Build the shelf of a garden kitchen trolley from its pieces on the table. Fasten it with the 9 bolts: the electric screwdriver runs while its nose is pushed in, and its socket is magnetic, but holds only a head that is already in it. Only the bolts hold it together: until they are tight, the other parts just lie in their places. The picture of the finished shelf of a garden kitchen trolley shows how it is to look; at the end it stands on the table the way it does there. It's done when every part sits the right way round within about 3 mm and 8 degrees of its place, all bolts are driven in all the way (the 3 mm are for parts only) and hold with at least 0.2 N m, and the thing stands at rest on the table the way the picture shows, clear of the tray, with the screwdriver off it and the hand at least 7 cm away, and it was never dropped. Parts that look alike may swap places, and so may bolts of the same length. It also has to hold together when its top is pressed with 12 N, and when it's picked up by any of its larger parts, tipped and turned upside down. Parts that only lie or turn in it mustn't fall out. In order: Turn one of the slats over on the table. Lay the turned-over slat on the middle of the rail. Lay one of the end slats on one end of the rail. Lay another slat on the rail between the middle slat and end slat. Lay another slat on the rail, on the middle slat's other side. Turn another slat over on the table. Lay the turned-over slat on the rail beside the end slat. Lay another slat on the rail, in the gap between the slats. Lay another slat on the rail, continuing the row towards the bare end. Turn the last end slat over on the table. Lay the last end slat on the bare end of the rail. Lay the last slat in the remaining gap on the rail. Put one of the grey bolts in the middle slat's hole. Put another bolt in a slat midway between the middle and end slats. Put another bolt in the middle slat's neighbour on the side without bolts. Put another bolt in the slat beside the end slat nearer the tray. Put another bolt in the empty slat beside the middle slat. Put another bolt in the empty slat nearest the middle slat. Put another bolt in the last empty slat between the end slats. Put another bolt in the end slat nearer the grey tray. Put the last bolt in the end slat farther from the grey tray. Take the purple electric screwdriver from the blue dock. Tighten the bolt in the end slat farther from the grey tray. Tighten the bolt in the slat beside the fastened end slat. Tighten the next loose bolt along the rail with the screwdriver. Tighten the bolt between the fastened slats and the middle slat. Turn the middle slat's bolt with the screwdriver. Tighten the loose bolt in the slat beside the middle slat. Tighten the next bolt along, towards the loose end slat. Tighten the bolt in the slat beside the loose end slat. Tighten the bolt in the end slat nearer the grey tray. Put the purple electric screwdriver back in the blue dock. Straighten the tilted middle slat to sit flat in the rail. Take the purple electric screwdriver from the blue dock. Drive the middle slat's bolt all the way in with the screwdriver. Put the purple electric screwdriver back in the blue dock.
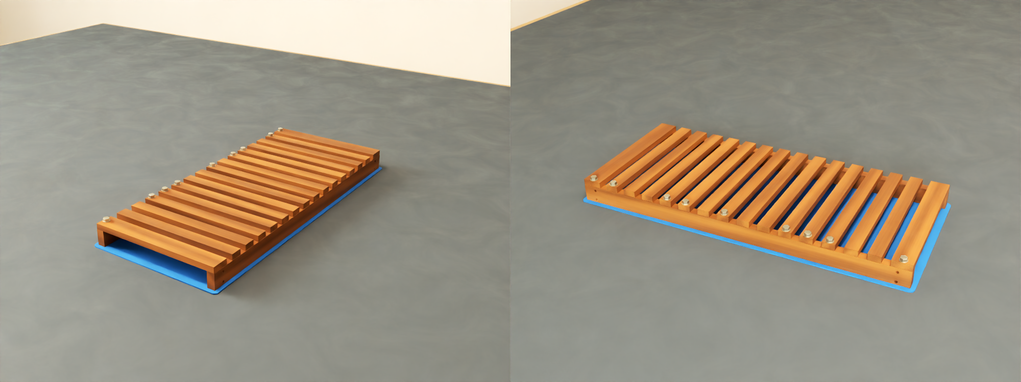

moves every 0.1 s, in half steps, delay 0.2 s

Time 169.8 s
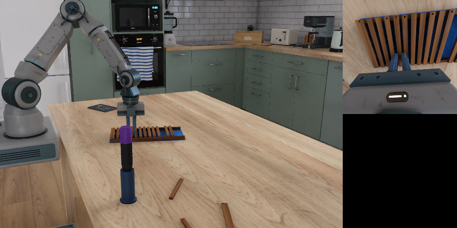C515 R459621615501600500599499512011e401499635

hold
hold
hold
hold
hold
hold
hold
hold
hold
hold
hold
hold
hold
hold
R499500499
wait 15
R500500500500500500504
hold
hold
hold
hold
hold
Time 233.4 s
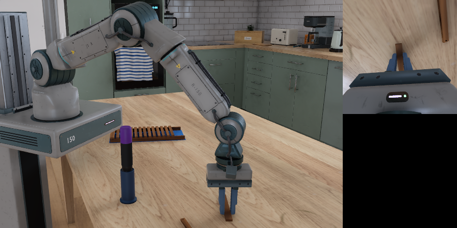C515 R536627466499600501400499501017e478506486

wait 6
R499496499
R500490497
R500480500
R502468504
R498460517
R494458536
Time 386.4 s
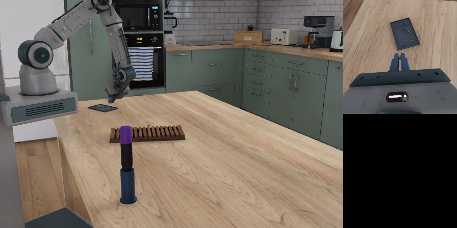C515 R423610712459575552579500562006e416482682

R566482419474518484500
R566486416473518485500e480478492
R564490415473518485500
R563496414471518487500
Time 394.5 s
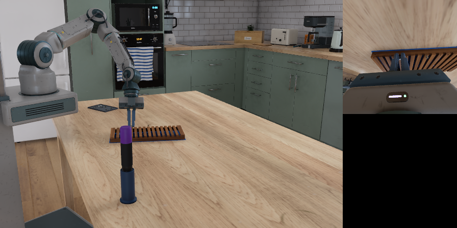C515 R456621640503590457599503512006e407508708

R500504503
hold
R497504500
R496504499
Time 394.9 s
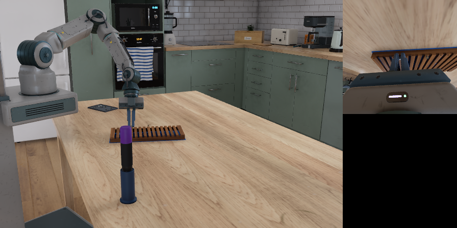C515 R456622640503590457599503512006e407508708

hold
hold
hold
hold
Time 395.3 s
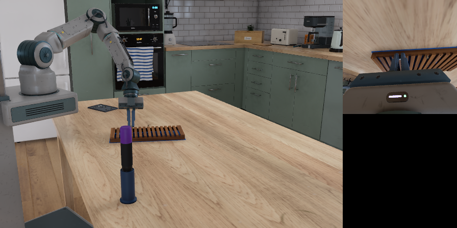C515 R456622640504590457599502513006e407508708

hold
hold
R500502500
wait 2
R500500500500500500515
R500500500500500500504
hold
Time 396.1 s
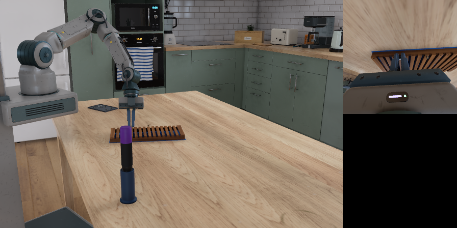C515 R456622640503590457599503512018e407508708

hold
R499498501
hold
hold
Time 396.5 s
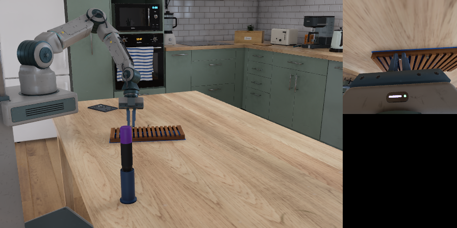C515 R456622640503590457599503512010e407508708

hold
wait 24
R500496500
R500490500
R500480503503500500500e492486500
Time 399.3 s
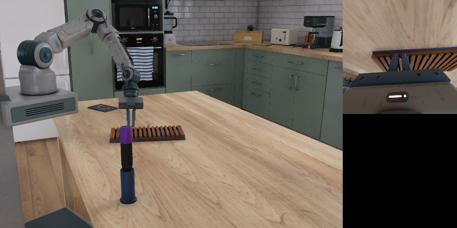C515 R456621640503590457599503512010e407508708

R500470508507500501500
R501462523517498502500
R500462541531494505500
R497468558544492509500
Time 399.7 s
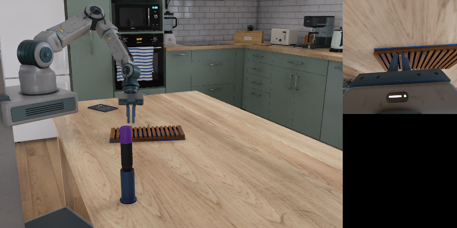C515 R456615642503593462599503513010e405501706

R498474572554492510500
R494478582560490513500
R487480587563486515500e537446406
R478480590563482515504
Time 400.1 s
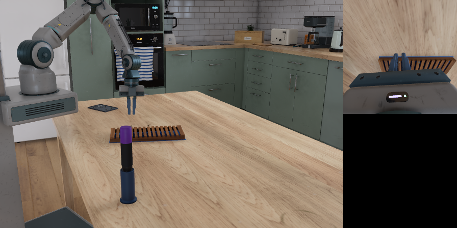C515 R455609657497600498598503520010e411481687

R471482591561478517500
R464482590557474518497
R457488589553468523500
R450492588547462523500e539536493
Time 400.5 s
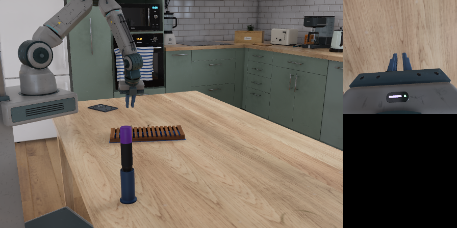C515 R449605675483591538593502537011e418477673

R444498585540456524500
R440502581533450523500
R437506575526446522500
R437508572519442521500
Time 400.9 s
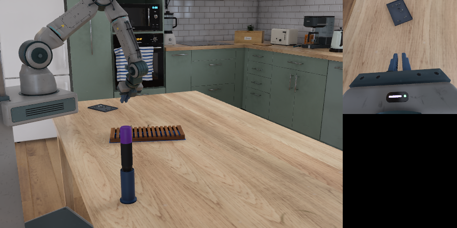C515 R438605694455572553577501564011e425485674

R437510570512440517500
R440512569507438513500
R442514569506436508500e472548573
R445516569503436506500
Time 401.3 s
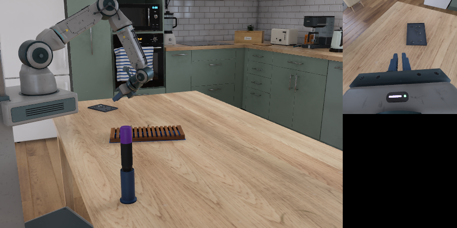C515 R425607709427560533542501591011e425495684

R448518569501436501500
R452518571500436500500
R454518572500436500500
R454520575500438500500
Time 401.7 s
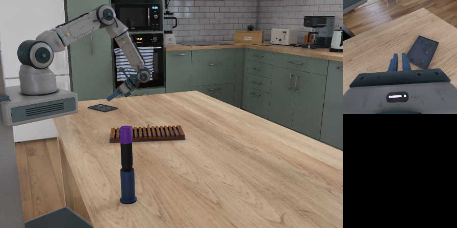C515 R414610724418558496495500600011e417506700

R454520580500438500500
R455522585501438499500
R455524582501440499500
R462524569501448501500
